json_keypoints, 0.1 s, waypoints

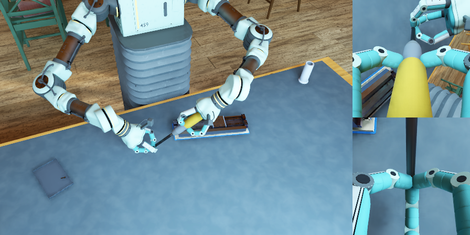R 525 -157 50, 16 61 -78, 76 -58 -29, 0, tips 0 -6 133, 7 5 133, -6 5 132. L 551 -43 157, -15 -71 -69, 3 -70 72, 24, tips 0 21 132, 16 -10 132, -18 -10 132. Base. Camera 1218 -331 986, -63 24 -73, 36 93 0
{"right": {"points": [504.8, -230.0, 142.8, 517.0, -151.3, 52.4, 532.2, -162.9, 46.6], "thumb": [0.0, -6.1, 133.1], "index": [7.2, 4.8, 133.1], "middle": [-5.9, 4.7, 132.1]}, "left": {"points": [569.5, 42.6, 239.6, 551.6, -58.2, 173.2, 550.2, -27.2, 141.4], "thumb": [0.0, 21.0, 131.5], "index": [16.5, -9.9, 132.1], "middle": [-17.7, -10.3, 131.6]}, "base": [0.0, 0.0, 0.000]}

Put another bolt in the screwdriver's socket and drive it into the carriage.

{"right": {"points": [506.2, -224.6, 148.4, 517.0, -151.7, 53.2, 532.3, -163.4, 48.0], "thumb": [0.0, -1.0, 129.8], "index": [1.4, 0.5, 128.8], "middle": [-2.7, 1.7, 129.2]}, "left": {"points": [568.9, 41.0, 241.0, 557.1, -53.1, 165.9, 541.4, -33.2, 149.5], "thumb": [1.0, 7.0, 121.7], "index": [-4.0, 3.8, 113.2], "middle": [-3.6, -1.2, 120.7]}, "base": [0.0, -0.2, 0.000]}
